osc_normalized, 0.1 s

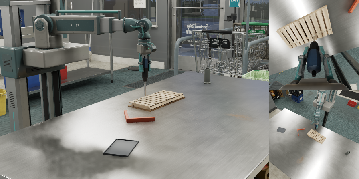R 562 199 189, 0 2 -100, -39 -92 -2, 30. Base. Camera 1687 -1411 578, -58 78 -25, 81 59 -1

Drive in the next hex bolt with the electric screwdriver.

[0.013, -0.003, -0.009, 0.000, 0.000, 0.000, 0.58, 0.000, 0.000, 0.000]
